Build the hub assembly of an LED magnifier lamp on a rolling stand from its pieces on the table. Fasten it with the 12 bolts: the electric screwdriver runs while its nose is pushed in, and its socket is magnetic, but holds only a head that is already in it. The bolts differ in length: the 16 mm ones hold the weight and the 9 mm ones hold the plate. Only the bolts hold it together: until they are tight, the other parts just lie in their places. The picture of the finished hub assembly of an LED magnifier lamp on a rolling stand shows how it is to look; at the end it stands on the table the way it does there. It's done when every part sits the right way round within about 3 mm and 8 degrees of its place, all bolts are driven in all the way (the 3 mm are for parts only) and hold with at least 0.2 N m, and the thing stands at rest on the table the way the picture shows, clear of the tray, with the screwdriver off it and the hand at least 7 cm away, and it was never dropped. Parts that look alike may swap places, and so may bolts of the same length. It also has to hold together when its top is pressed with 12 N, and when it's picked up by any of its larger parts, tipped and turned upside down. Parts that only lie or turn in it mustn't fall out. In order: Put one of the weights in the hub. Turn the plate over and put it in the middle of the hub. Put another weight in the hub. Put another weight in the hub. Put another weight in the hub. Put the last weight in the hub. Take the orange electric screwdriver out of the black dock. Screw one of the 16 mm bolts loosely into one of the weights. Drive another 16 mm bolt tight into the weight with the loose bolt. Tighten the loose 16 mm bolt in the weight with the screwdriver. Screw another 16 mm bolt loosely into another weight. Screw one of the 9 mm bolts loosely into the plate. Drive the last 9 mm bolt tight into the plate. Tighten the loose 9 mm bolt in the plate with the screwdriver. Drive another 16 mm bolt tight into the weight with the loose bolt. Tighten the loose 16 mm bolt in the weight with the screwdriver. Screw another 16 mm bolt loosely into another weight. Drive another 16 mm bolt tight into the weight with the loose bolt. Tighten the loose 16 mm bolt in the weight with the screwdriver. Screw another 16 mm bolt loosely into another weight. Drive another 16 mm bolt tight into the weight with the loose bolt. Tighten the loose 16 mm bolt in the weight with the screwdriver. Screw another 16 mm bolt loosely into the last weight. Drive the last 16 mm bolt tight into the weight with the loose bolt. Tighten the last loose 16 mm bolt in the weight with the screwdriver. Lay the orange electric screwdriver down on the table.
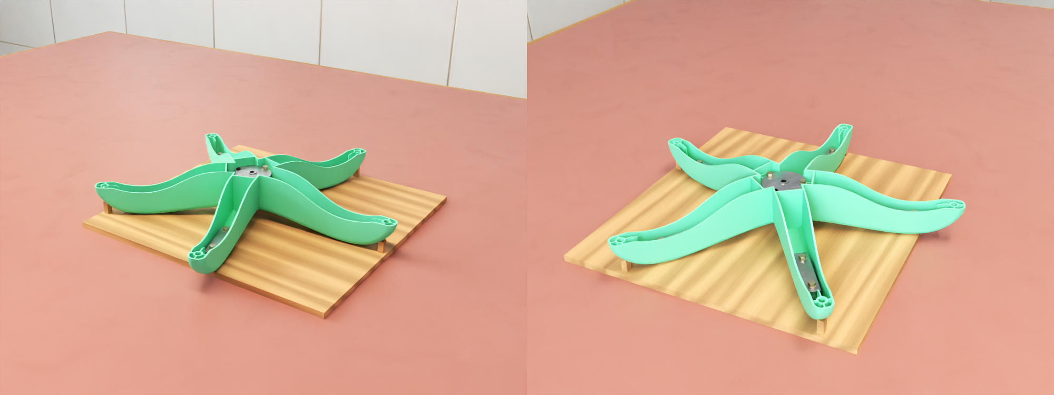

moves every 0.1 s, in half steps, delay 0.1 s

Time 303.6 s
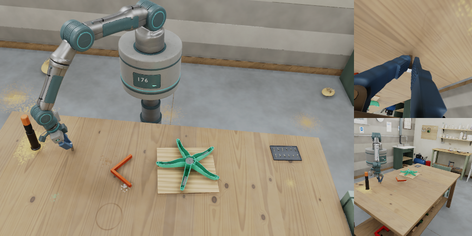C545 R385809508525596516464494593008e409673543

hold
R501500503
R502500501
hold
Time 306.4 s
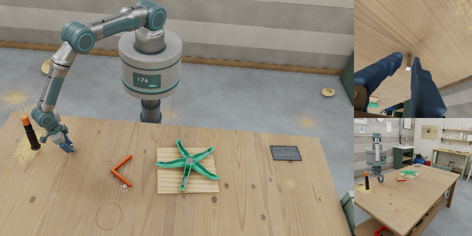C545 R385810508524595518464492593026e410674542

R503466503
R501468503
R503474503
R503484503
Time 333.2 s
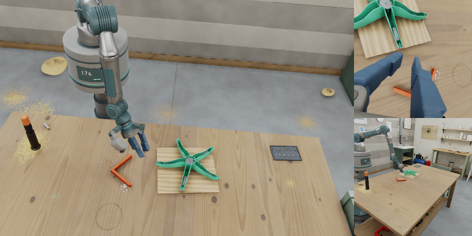C545 R478794485545582465449492414026e437651536

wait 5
R497494504
R493486508
R489476514500498500500
R483474521502498499500
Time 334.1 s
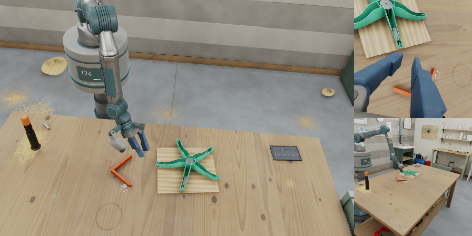C545 R477793485545582465449492414026e436650537

R476476529504498500500
R462478542506496499500
R448478554506494499500
R433480563507494497500
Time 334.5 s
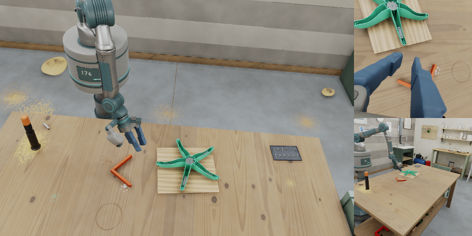C545 R473788491546583468451494413026e433644538

R424484567509494496500
R420488570510496493500
R418490569512498492500
R418490567511500490500
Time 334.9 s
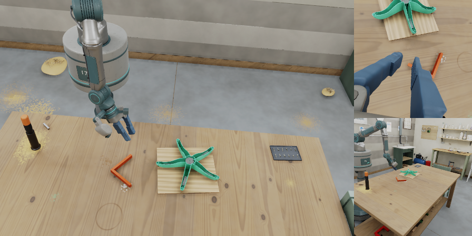C545 R458785504550583474454500411026e422638537

R415490565510502490500
R415494561511504487500
R414496558509508485500
R412498555509512484500
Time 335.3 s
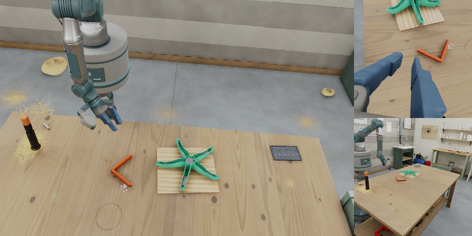C545 R441783517556581480453510412026e404636536

R408498554507514482500
R408500552506516479500
R410500550505518479500
R409504547503522479500
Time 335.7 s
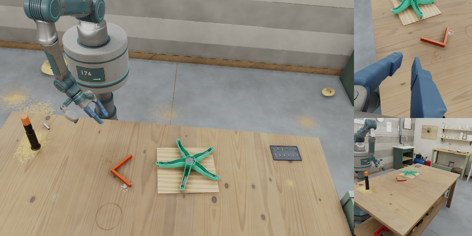C545 R422783527564574477447521418026e379641536

R408506545500524477500
R407510543496526476500
R407510538491526478500
R405512534488526480500
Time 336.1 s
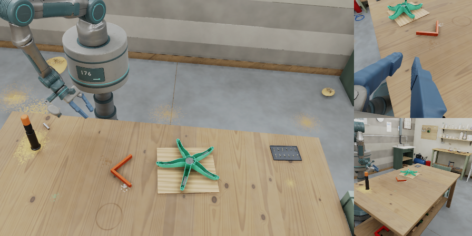C545 R403785537570562466438530428026e348651546

R403512529484526483500
R404512526480524486500
R404514523479520490500
R404518521476516494500
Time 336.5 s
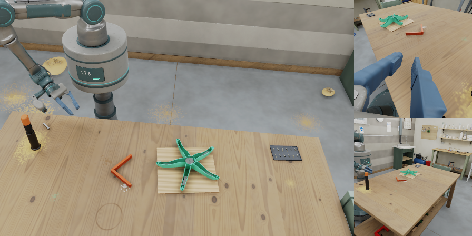C545 R382787543570548447430531436026e321664566

R403522518474512498500
R403526516470504504500
R405530513471500510500
R410532508472494514500
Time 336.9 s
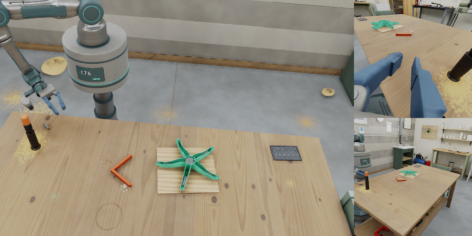C545 R362792547566535433425521437026e308675585

R418534505474490514500
R432536498479488515500
R448534495485490513500
R464532493489492512500
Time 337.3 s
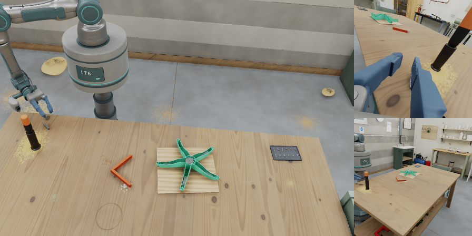C545 R344800548567529432429502430026e305686594

R478530495494494509500
R491530497
R498526498498500502500
hold
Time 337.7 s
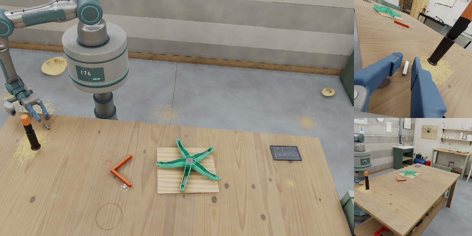C545 R338807546569529434432494427026e305693594

R502502502
hold
R502498502
hold
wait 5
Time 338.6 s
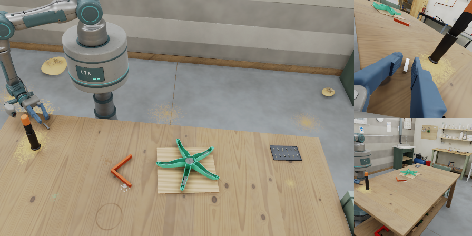C545 R338809546569529433432493427026e305696594

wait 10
R506502501
R512506499
R516510498
R514510499
R508510499
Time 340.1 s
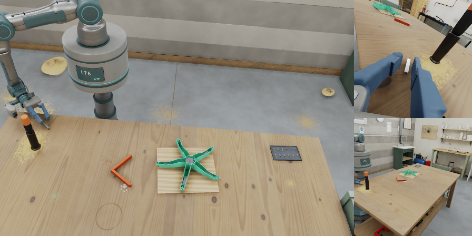C545 R340810546569529434432493427026e306697593

R504510500
R504510502
R504508502
R502504502
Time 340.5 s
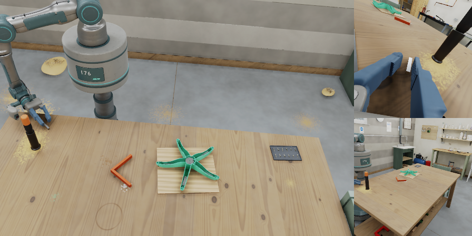C545 R341813546569529433432493427026e306700592

R500502502
hold
R502500502
R502498502500500500489
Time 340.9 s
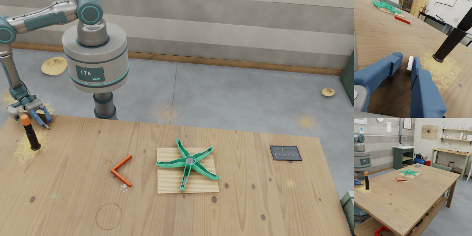C545 R341814546569529433432493427026e306701593

hold
hold
hold
R502498502500500500495
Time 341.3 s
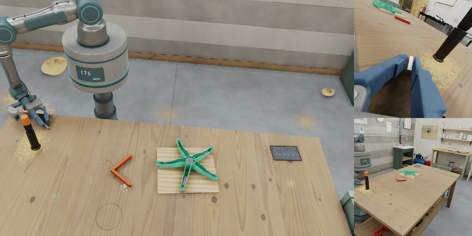C545 R341814546569529434432494427015e306701593

hold
R502498502500500500490
hold
hold
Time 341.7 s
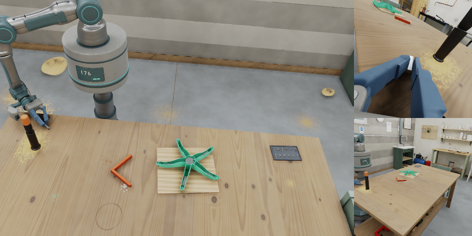C545 R341814546569529434432494427009e306701593

hold
hold
R500494502
R500492502
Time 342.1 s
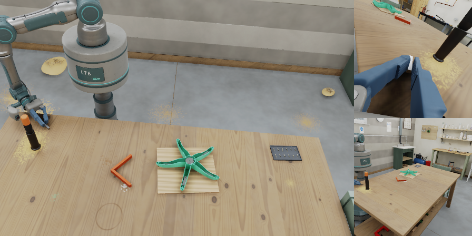C545 R341814546569529434432494427008e306701593

R502488502
R502486502
R502484502
R502482502
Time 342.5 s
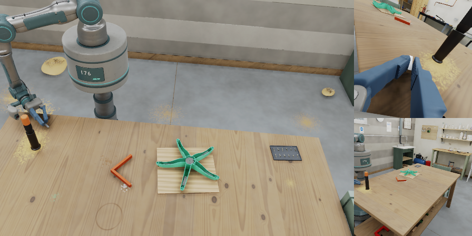C545 R341812546569529433432494427008e306699593

R502484502
R502490502
hold
hold
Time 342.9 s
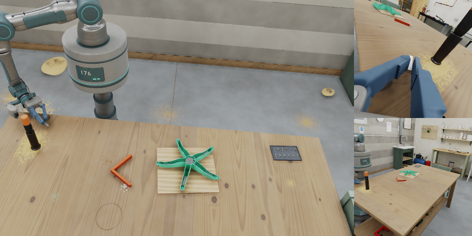C545 R341810546569529434432494427008e306697593

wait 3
R502492502
R502480502500498502500
R500468500501494506500
R500464500501492506500
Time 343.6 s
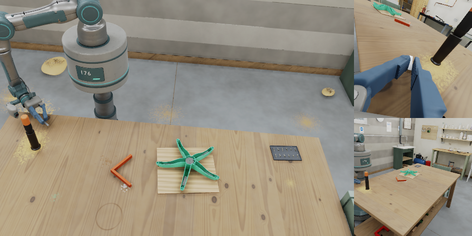C545 R341809546569529434432493427008e306695592

R500464500501490508500
R504462500501490508500
R506456499501488510500
R508446501503484514500
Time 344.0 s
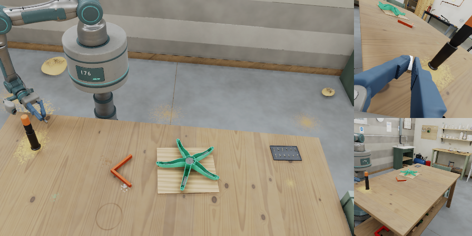C545 R341803546571534438437491423008e306685590

R508438501503478518500
R506438500503474522500
R506442500503472524500
R504444500502472526500
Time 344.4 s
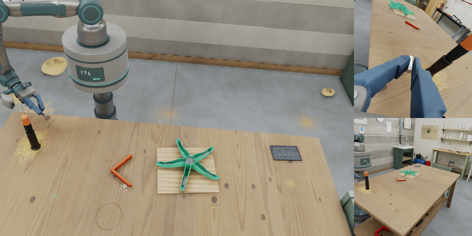C545 R342790545574544449450485414008e309668585

R504448502502472526500
R506450500501472526500
R506454501500472526500
R506456501501472526500
